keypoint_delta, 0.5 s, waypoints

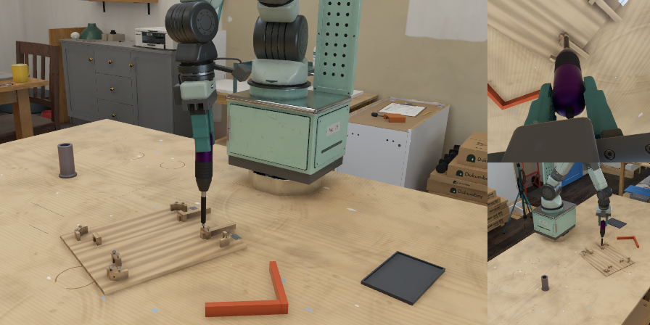R -69 275 916, 10 99 -1, 11 0 99, 34. Camera 485, 1 33 95, 100 -2 0

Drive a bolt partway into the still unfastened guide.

R501503500503500534495501466
